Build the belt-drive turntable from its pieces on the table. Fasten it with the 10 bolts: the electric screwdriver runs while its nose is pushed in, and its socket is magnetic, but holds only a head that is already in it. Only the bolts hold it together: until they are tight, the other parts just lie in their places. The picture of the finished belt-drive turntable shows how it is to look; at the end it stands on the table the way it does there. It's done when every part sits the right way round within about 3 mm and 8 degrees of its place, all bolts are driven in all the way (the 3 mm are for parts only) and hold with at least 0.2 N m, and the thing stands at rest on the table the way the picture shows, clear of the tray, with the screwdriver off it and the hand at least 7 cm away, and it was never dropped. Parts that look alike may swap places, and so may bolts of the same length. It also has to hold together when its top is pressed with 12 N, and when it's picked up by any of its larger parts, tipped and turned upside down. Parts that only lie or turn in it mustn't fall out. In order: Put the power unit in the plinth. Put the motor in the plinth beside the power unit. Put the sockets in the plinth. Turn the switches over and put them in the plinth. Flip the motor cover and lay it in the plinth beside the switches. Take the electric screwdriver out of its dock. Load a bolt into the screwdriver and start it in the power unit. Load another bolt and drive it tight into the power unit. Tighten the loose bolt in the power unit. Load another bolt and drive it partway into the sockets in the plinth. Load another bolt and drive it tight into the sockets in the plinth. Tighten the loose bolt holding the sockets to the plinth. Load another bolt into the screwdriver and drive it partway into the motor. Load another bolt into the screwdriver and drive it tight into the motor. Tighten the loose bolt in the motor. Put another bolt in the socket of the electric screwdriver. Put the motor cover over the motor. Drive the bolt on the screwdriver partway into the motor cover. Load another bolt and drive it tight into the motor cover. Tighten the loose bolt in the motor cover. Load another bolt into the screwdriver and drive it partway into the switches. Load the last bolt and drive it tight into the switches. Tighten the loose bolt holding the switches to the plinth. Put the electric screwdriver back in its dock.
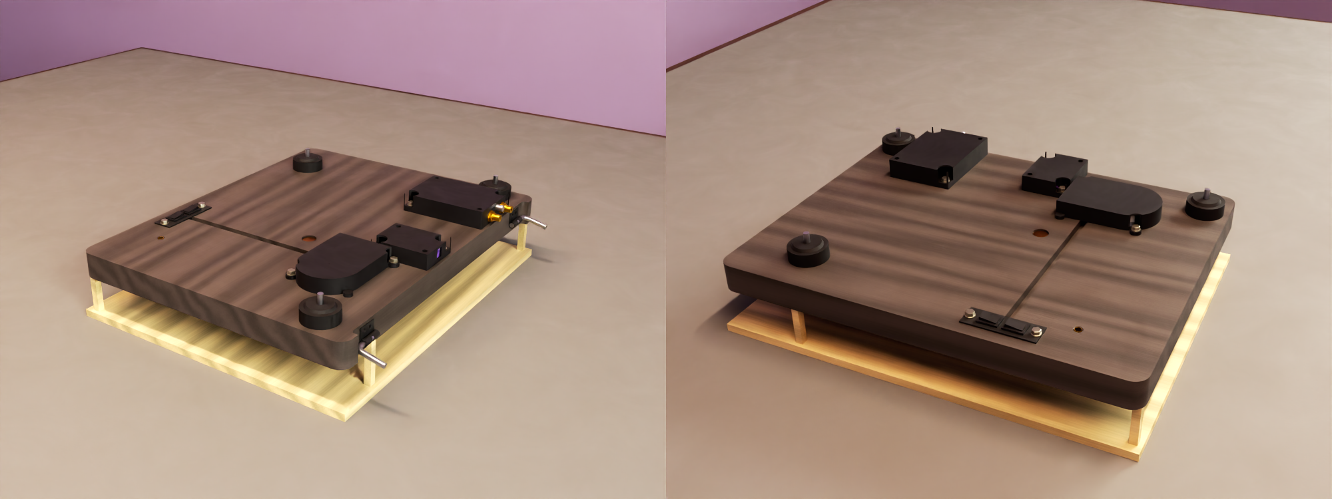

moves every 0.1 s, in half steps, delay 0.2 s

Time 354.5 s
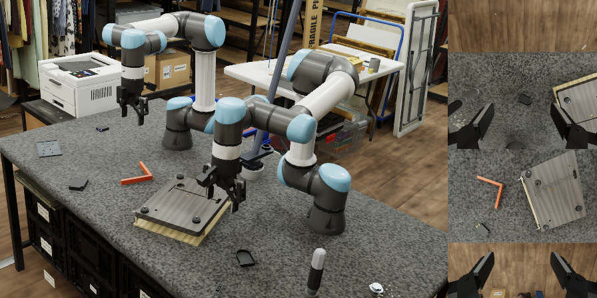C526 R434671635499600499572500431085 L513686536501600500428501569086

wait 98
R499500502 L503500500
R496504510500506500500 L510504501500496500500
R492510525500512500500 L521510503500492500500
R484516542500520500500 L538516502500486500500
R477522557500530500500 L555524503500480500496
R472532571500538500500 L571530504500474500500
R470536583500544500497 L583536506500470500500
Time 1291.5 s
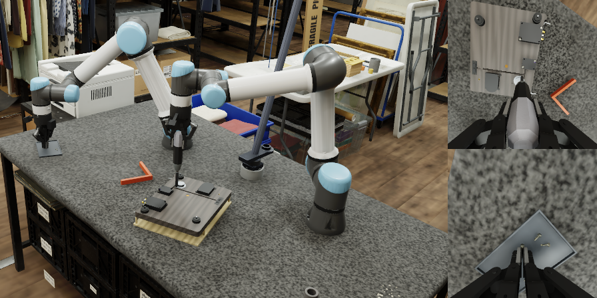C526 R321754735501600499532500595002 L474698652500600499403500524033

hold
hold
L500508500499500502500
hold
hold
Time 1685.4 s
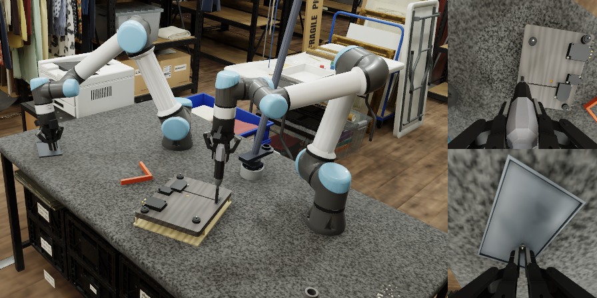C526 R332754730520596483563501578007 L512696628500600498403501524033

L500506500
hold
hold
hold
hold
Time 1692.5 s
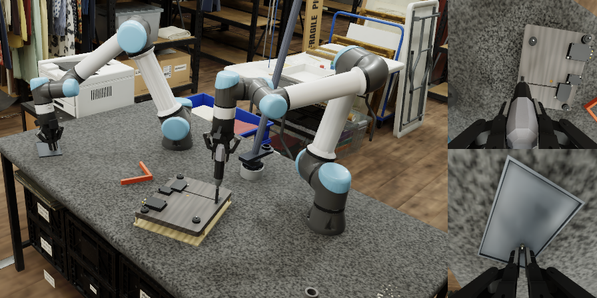C526 R332753730520597483563501578008 L512696628500600498403501524033

R501480498514500515500 L486466504
R501480498515500519500 L474464512
R500480500515500519500 L459460517
R498484499512500516500 L444458525
R498488499509500511500 L430458531
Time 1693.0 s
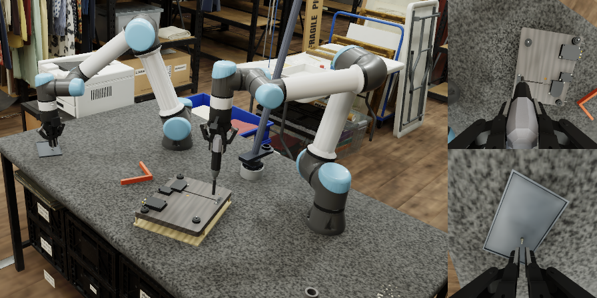C526 R332749730509599491563501578008 L509689629501600498403501524033

L423458533
R500498500502500501500 L421456532
L425458528
L434464524
L446472522
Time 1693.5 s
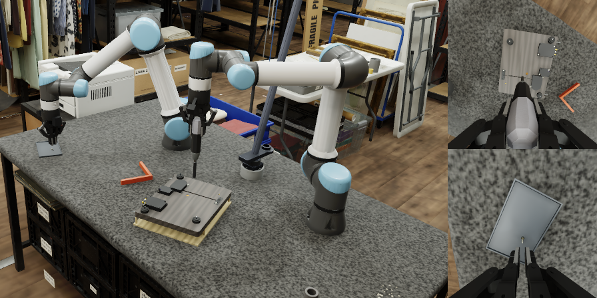C526 R332746730501600498563501577008 L488676638501600497403502524033

L463478515
L476486509
L489496504
hold
L502502501
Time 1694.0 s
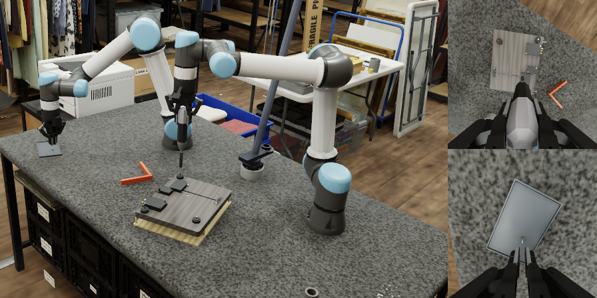C526 R332746730501600498563501577008 L477670642501600498403501524033

hold
L500502500
hold
L500500500
hold
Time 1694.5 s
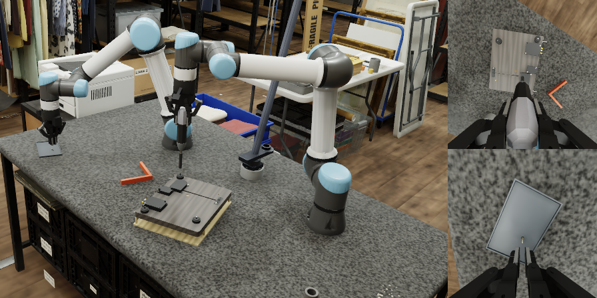C526 R332746730501600498563501577008 L477671643500600498403501524033

L500498500
hold
hold
hold
hold
hold
L500498500
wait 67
R500502500
R500508500
R501516498
R501524498
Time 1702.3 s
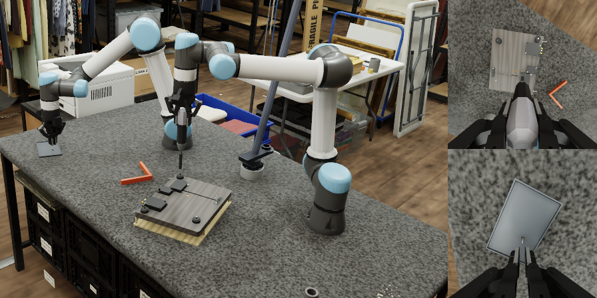C526 R332747730501600498563501577008 L477672642501600498403501524033

R501528498
R502526501
R502518501
R500510500
hold
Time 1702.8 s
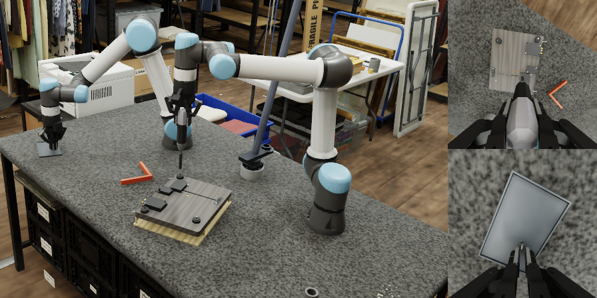C526 R332753730501600498563501577008 L477672642500600498403501524033

R501504498
R501504498
hold
R502504501
hold
